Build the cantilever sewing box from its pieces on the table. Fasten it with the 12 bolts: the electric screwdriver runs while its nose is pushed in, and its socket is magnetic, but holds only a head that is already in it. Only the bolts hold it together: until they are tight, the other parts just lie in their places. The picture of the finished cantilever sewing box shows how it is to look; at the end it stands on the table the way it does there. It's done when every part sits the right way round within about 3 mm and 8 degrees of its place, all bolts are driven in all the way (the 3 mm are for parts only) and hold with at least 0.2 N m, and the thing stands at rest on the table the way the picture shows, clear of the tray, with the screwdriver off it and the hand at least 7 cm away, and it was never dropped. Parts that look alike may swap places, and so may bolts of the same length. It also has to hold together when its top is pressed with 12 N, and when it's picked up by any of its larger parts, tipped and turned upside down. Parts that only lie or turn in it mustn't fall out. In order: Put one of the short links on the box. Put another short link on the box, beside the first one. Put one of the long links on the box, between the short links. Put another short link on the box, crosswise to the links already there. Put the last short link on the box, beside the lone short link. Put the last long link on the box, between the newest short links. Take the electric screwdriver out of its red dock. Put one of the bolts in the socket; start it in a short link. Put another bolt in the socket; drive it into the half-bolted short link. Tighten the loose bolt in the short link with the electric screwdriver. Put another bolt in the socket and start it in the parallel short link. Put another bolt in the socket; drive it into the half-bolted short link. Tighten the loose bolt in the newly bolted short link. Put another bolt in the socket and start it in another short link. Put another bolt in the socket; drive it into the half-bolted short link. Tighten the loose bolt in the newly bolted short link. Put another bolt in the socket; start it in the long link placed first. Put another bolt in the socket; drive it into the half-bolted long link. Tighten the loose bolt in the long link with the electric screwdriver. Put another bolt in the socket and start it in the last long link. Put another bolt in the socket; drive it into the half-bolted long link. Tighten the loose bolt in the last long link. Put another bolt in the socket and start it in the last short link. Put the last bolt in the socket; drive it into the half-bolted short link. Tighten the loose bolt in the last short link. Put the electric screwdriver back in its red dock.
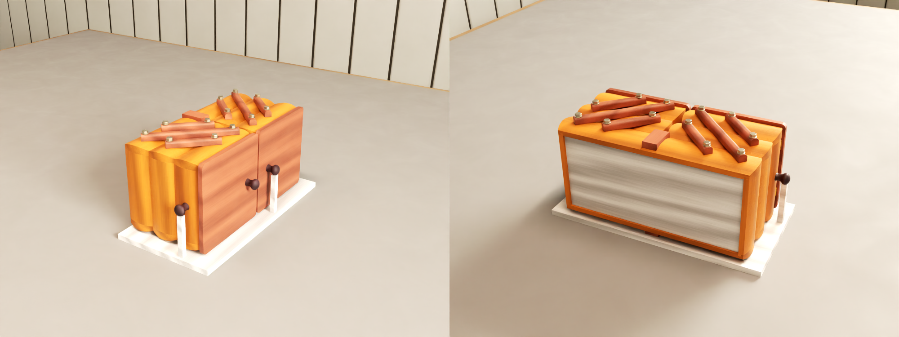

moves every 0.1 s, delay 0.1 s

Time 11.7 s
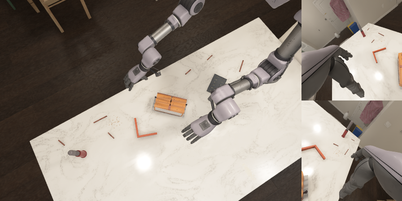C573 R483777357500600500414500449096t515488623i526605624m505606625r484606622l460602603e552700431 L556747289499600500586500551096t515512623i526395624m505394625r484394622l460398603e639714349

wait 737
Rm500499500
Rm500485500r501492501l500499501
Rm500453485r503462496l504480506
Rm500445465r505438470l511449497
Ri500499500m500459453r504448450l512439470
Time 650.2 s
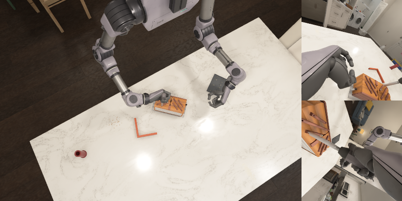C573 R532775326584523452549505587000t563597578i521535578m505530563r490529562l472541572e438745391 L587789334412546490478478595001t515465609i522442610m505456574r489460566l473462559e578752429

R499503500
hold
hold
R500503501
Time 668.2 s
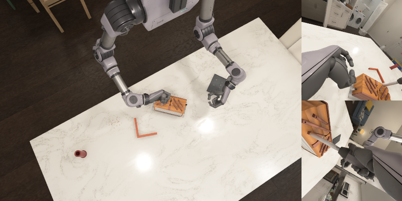C573 R531777326584524452549506587000t563597578i521535578m505529563r490529561l473541572e438745391 L587789334412546490478478595001t515465609i522442610m505456574r489460566l473462559e578752429

R496501500
R495501500
Rr500501496
hold
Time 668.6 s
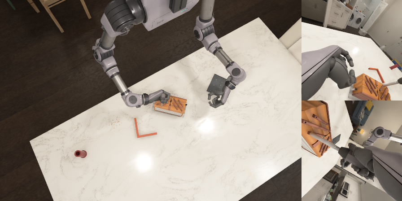C573 R531776326584523452549505587000t563597578i521535578m505529563r490529561l473540572e437745391 L587789334412546490478478595001t515465609i522442610m505456574r489460566l473462559e578752429

hold
hold
Rl500500498
hold
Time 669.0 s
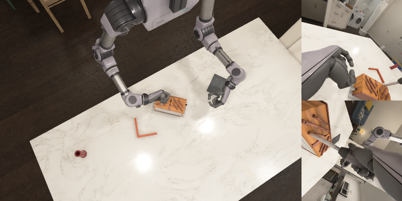C573 R531776326584523451549505587000t563597579i521535578m505529563r490529561l473540572e437745391 L587789334412546490478478595001t515465609i522442610m505456574r489460566l473462559e578752429

hold
hold
hold
hold
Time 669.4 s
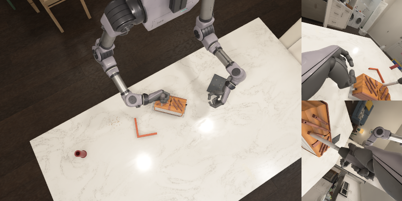C573 R531776326584523451549505587000t563597579i521535578m505529563r490529561l473540572e437745391 L587789334412546490478478595001t515465609i522442610m505456574r489460566l473462559e578752429

hold
hold
hold
hold
